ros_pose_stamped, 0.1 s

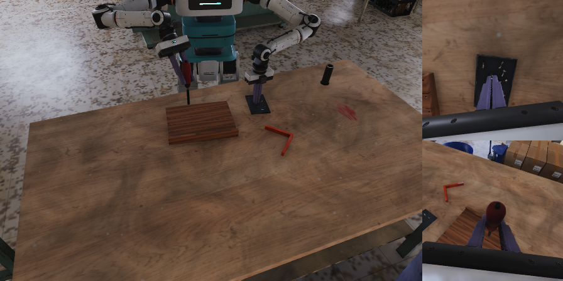R 567 -126 1023, 60 35 -72, 49 -87 0, 29. L 403 211 776, 4 1 -100, -30 95 0, 1. Base. Camera 1592 -123 1693, -71 6 -70, 9 100 0
right_pose: {position: {x: 0.5675, y: -0.1261, z: 1.0225}, orientation: {x: -0.897, y: -0.237, z: -0.362, w: 0.098}}
right_gripper: {position: 0.0291}
left_pose: {position: {x: 0.4034, y: 0.2112, z: 0.7764}, orientation: {x: -0.154, y: 0.988, z: 0.001, w: 0.018}}
left_gripper: {position: 0.0013}
base: {forward: 0.0000, left: 0.0000, turn_left: 0.000}

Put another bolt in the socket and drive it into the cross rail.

right_pose: {position: {x: 0.5672, y: -0.1261, z: 1.0233}, orientation: {x: -0.896, y: -0.237, z: -0.362, w: 0.098}}
right_gripper: {position: 0.0010}
left_pose: {position: {x: 0.4033, y: 0.2102, z: 0.7804}, orientation: {x: -0.154, y: 0.988, z: 0.001, w: 0.018}}
left_gripper: {position: 0.0000}
